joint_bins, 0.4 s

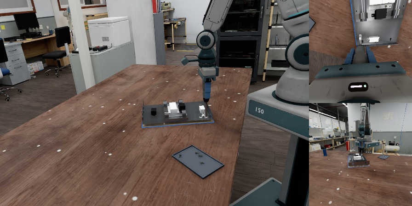R joints 64 19 5 139 -5 22 -23, 227 -280 126, 0 0 -100, -51 -86 0, 34. Torso joints 524. Base. Camera 864 394 497, -45 -80 -40, -85 52 -7

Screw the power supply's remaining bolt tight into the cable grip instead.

128 129 128 128 128 128 128 0 128 128 128 128
